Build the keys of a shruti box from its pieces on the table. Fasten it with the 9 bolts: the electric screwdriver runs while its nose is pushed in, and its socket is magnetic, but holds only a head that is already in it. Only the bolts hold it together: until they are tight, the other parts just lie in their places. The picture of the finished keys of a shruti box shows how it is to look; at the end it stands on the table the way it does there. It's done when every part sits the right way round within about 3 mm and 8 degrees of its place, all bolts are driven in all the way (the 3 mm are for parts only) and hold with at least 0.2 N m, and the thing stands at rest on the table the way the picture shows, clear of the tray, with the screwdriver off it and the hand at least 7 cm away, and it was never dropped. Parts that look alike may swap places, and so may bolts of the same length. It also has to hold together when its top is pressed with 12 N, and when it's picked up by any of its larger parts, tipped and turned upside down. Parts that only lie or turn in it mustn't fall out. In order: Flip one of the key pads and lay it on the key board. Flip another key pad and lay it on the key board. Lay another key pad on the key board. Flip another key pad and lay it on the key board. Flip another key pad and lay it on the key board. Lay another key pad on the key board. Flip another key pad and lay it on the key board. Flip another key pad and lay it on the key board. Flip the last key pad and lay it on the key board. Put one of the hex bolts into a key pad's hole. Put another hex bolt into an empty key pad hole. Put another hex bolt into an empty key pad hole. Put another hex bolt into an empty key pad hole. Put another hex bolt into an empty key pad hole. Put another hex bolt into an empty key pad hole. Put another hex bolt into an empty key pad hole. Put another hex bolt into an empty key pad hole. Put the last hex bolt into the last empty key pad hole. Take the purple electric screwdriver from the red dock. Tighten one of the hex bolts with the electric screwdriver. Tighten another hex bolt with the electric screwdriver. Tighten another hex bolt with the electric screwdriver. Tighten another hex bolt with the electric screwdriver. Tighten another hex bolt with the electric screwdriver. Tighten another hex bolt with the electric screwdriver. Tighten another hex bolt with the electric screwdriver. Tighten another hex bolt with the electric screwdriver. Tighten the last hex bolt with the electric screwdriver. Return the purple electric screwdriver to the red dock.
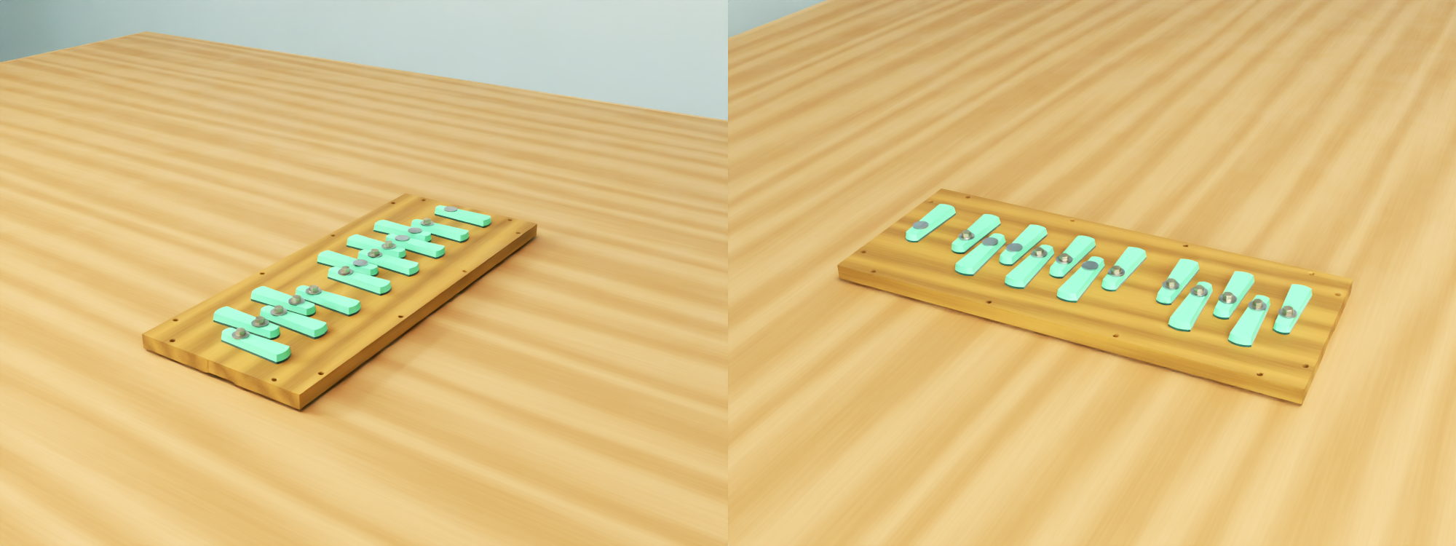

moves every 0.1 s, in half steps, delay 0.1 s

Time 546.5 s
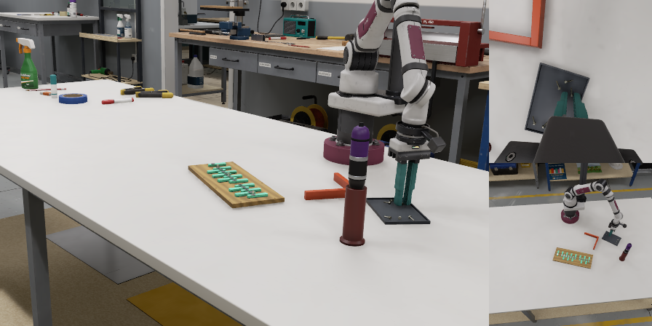C516 R592609565498600508595500530011

R500502500515500504500
hold
R498502499502500501500
R500502500502500501496
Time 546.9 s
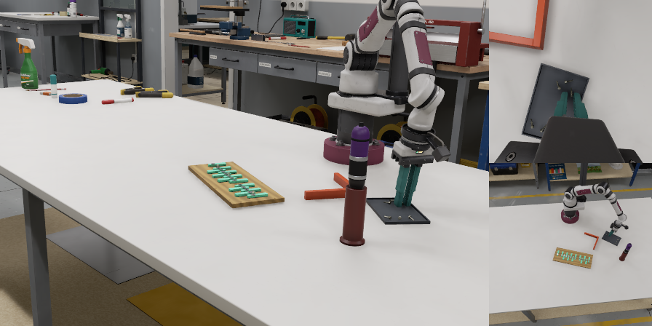C516 R592609565495598518595499530011

R500502500
hold
R498502499498500499497
hold
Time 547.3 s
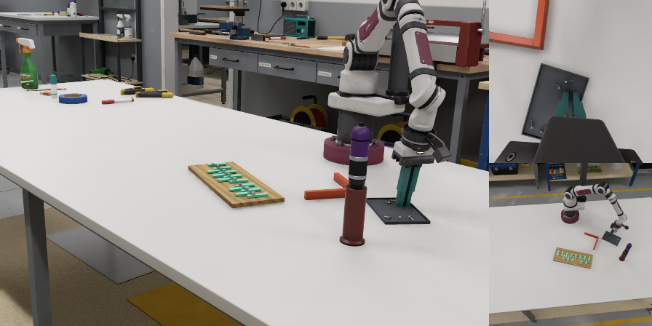C516 R592609565494598519595500530006

hold
R499502502499500502507
hold
R500502500500500500500
